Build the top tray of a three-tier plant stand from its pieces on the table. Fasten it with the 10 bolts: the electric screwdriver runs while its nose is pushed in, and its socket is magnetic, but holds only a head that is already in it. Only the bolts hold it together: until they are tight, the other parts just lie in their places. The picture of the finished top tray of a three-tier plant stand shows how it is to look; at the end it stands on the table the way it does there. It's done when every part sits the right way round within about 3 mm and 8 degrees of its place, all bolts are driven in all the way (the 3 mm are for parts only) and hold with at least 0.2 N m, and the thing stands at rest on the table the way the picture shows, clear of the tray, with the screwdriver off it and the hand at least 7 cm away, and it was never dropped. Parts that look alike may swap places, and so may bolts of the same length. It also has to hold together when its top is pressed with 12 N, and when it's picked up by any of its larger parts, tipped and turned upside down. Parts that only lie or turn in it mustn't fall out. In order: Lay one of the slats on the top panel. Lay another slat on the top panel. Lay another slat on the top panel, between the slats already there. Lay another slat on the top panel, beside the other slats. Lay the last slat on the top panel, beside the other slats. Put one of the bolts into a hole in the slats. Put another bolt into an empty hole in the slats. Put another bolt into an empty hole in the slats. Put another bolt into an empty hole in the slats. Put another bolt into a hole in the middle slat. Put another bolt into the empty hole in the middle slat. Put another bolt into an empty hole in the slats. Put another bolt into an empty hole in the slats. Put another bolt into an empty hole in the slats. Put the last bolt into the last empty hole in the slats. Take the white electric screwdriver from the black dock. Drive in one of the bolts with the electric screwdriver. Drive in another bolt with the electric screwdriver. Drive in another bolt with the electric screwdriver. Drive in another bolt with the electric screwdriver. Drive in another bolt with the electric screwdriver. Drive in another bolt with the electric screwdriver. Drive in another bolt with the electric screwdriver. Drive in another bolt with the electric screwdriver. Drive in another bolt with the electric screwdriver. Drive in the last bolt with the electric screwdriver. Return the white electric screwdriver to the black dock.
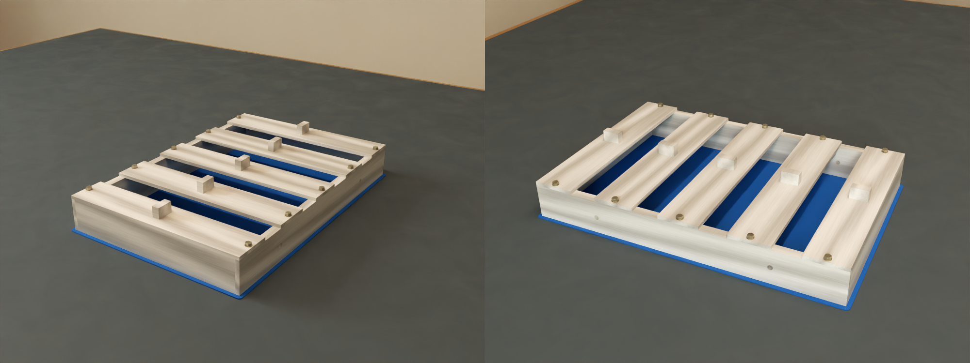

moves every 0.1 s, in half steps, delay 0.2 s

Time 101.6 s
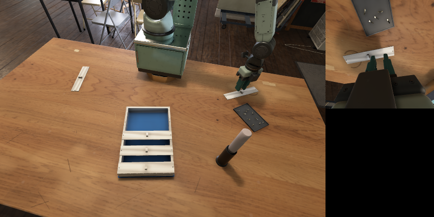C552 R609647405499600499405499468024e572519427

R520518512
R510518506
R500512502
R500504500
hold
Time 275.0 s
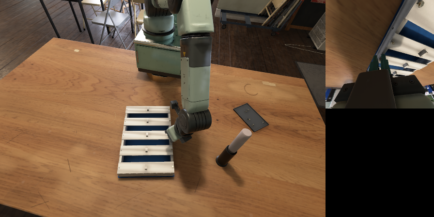C552 R515651334481594528417500444011e517532368

hold
hold
hold
hold
hold
hold
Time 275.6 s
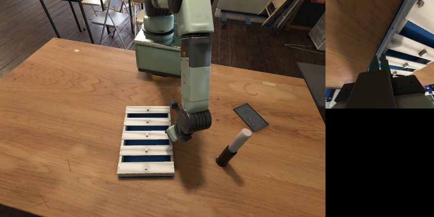C552 R515651334481594528417500444011e517532368

hold
hold
hold
hold
hold
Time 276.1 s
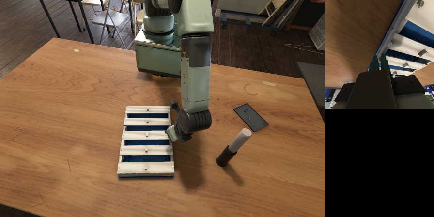C552 R515651334481594528417500444011e517532368

hold
hold
hold
hold
hold
hold
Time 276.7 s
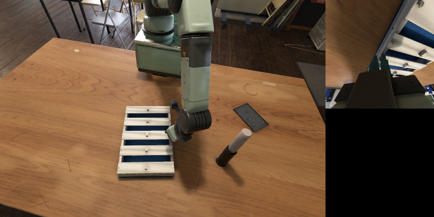C552 R515651334481594528417500444011e517532368

hold
hold
hold
hold
hold
hold
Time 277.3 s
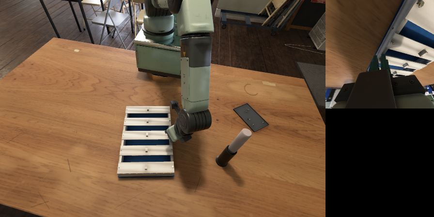C552 R515651334481594528417500444011e517532368

hold
hold
hold
hold
hold
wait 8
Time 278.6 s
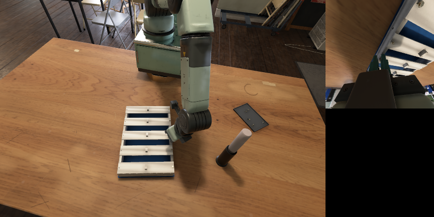C552 R515651334481594528417500444011e517532368

hold
hold
hold
hold
hold
hold
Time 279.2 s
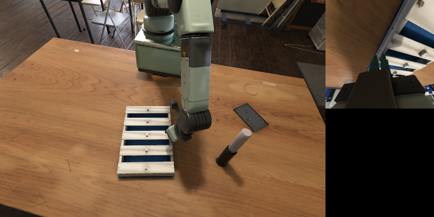C552 R515651334481594528417500444011e517532368

hold
hold
hold
hold
hold
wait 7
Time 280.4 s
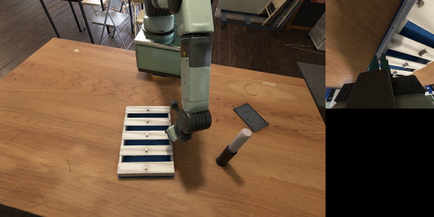C552 R515651334481594528417500444011e517532368

hold
hold
hold
hold
hold
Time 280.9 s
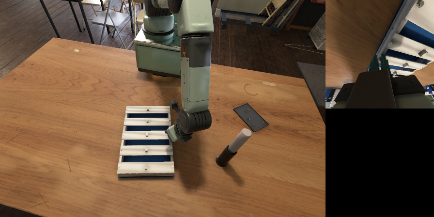C552 R515651334481594528417500444011e517532368

hold
hold
hold
hold
hold
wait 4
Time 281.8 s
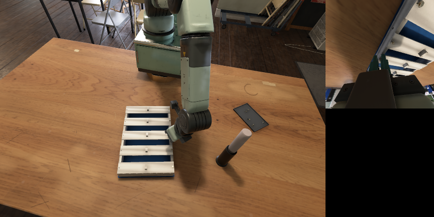C552 R515651334481594528417500444011e517532368

hold
hold
hold
hold
hold
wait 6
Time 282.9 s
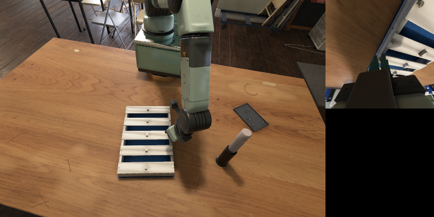C552 R515651334481594528417500444011e517532368

hold
hold
hold
hold
hold
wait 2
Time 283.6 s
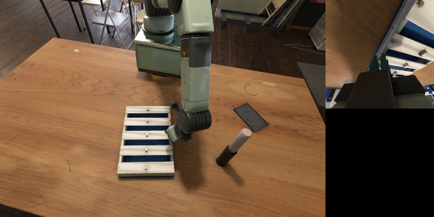C552 R515651334481594528417500444011e517532368

hold
hold
hold
hold
hold
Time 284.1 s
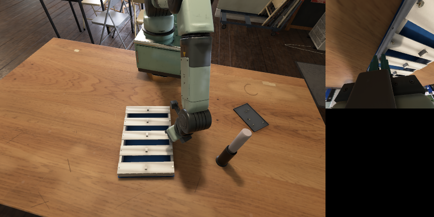C552 R515651334481594528417500444011e517532368

R500496500
R502486500
R516474502498506498500
R536468506494514496500
R558470512488524494500
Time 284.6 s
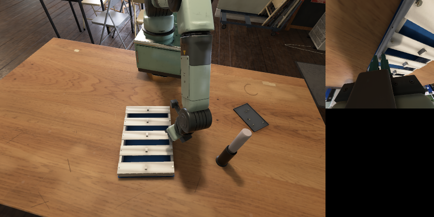C552 R517648334482595527416500446011e517530369

R574478515486530492500
R582484517484534492500
R582488515484534492500
R582488513482534494500
R582488513482534496500
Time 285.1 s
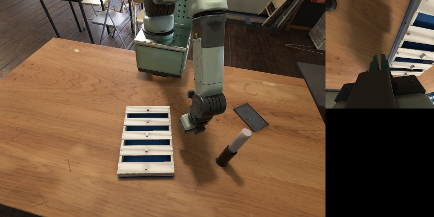C552 R534643338493598519405500468011e523521375

R584488513482536496500
R582490513482536496500
R580492513480534498500
R580494515480534500500
R578498515482534502500
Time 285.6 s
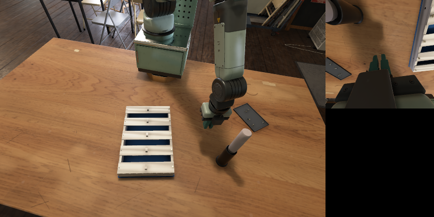C552 R555640341500600503400500499011e536516385

R580500513482534502500
R580504513482534504500
R578506515482536504500
R576510517482536506500
R576510515482534506500
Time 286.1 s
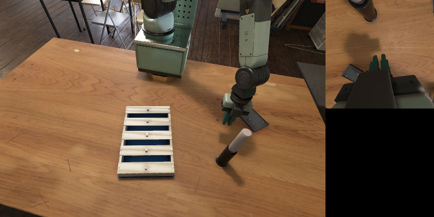C552 R575641346496599488404500529011e556519399

R576514517482534508500
R576516517484534510500
R576518517484534510500e575578573
R572516515484534510500
R572516517486534510500
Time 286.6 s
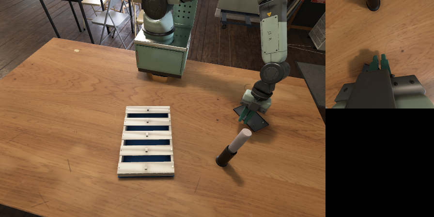C552 R596645350482595476420500560011e577533418

R566516515488532512500
R554518514490526510500
R540520512492518508500
R524520508496510504500
R510518502498504502500
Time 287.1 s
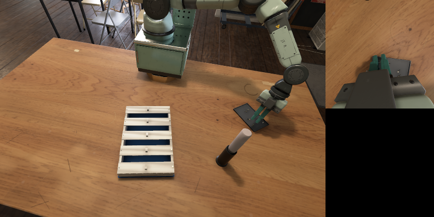C552 R609649354469591473435500576011e585553425

R502512498
hold
R500500500
hold
hold
hold
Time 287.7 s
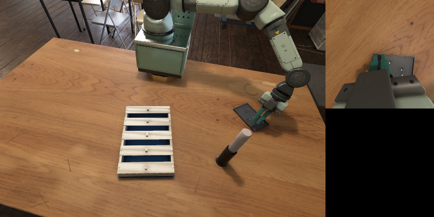C552 R611651354467591473436500577011e585557425

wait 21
R500502500498500502500
R500504500496500506500
R502510500490500512500
R502514500486502516500
R502518500482502522500
R500520500480502524500
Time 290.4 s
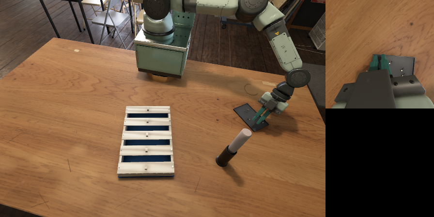C552 R611653354461586468436500577011e586563426

R500520502480500524500
R500518502482500522500
R500516500488500516500
R500514498492500510500
R500512498
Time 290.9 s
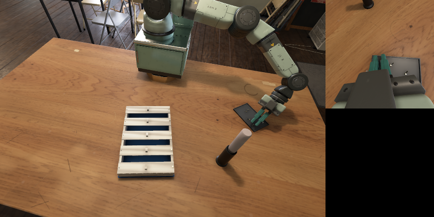C552 R611657354446571456437500578011e585581426

R500510500498500502500
hold
R500504500
R500504500
hold
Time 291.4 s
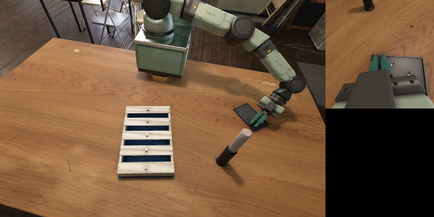C552 R611659354444569454437500578011e584584425

hold
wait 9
R500504500500500500489
hold
hold
hold
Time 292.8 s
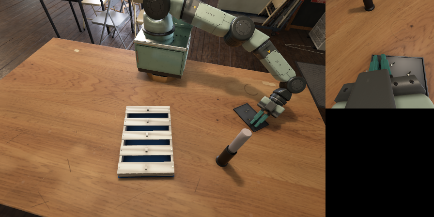C552 R611659354444569454437500578006e584585424

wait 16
R500500500
R500492500
R492480500502502498500
R480466496504502496500
R458462494506502494500
R434468493508502490500
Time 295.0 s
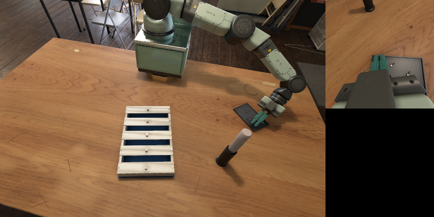C552 R609655354444570456438500578006e586579427

R410474491510504488500
R400478491510506486500
R396480491510506486500
R392478489512506484500
R394480487512506486500
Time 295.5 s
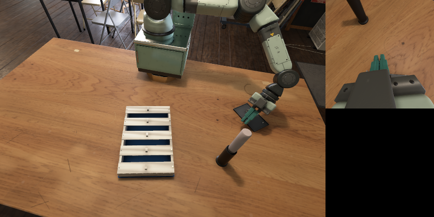C552 R588649351451579463440501580006e587555433

R392480485512506486500
R394482487512506486500
R394482487510506484500
R394482487510506484500
R392484487510506484500
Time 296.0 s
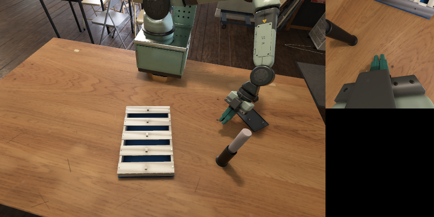C552 R561644348461588473444500583006e578534420

R396486487510506484500
R394488485510506484500
R394490485512506484500
R394492487512506484500
R394494487510506482500
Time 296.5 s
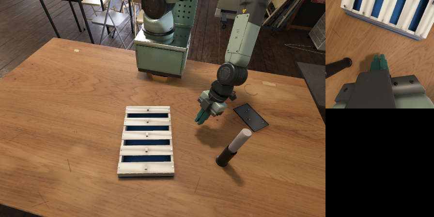C552 R537641344472594482448500585006e557518400

R394496487508504482500
R396500487510504484500
R396502485510506484500
R394504485510506482500
R394504485508506482500
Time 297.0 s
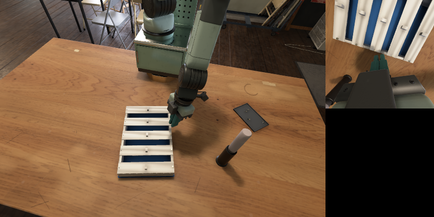C552 R507640340487599493452500588006e525511383

R394504487508506482500
R394506485508506482500
R396506485508506482500
R400506487508504484500
R408506489506504486500
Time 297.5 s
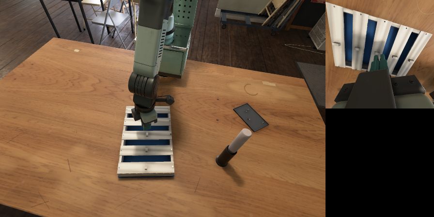C552 R483641337501600500456500590006e493514376

R422508489506504488500
R440512491504504490500
R462518494504502494500
R480522496
R492520498
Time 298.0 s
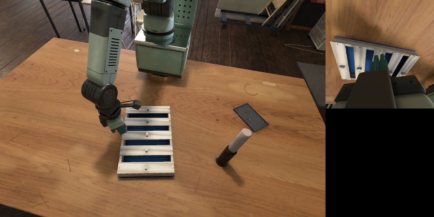C552 R462644334513599506459500591006e476521375

R498514500
R500508500
hold
hold
R500498500500500498500
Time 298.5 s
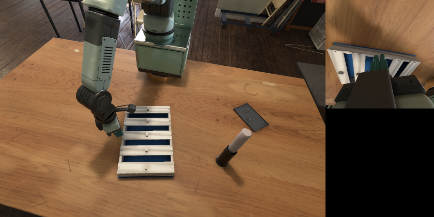C552 R461647333513599506459500591006e475524373

hold
hold
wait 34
R500504500
R502508500
R504512500
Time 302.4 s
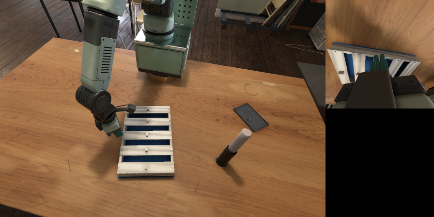C552 R461647333513599506459500591006e475524373

R504514500
R504514500
R502510500
hold
R500504500
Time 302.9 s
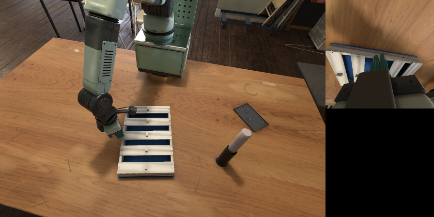C552 R462650333513599506459500591006e475526372

hold
hold
hold
hold
hold
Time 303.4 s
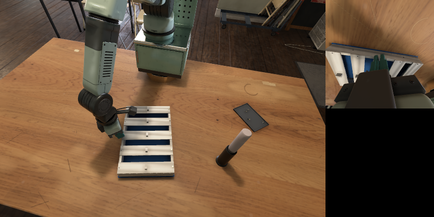C552 R462650333514599506459500591006e474526372

R502502500
hold
R504502502
R504502502
R504502502
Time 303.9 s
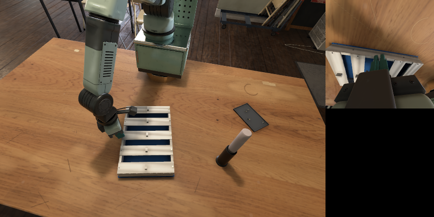C552 R462650333513599506459500591006e475526372

R502502502502500496500
R502502502506500488500
R500504500508500480500
R500504500510500474500
R500506500512500472500
